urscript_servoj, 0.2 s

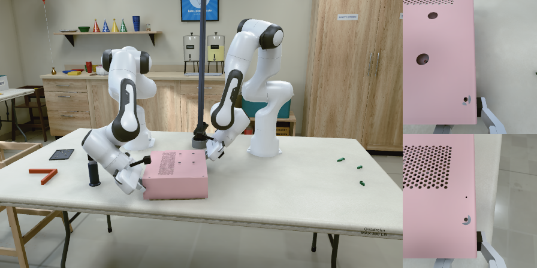R joints 20 45 -7 98 62 56 -132, 667 -106 58, -14 66 -74, 98 20 0, 11. L joints -2 17 41 153 137 25 -179, 325 77 59, 14 -67 -73, -98 -20 0, 11. Camera 1748 316 617, -94 -17 -29, -17 99 -1
servoj([0.3506, 0.7767, -0.1185, 1.7062, 1.0875, 0.9778, -2.3006]) # right
rq_move(219) # right
servoj([-0.0408, 0.3004, 0.7219, 2.6771, 2.3953, 0.4428, -3.1226]) # left
rq_move(219) # left

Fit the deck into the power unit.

servoj([0.3527, 0.7699, -0.1209, 1.7117, 1.0808, 0.9789, -2.2994]) # right
rq_move(255) # right
servoj([-0.0409, 0.3011, 0.7217, 2.6748, 2.3923, 0.4446, -3.1200]) # left
rq_move(255) # left
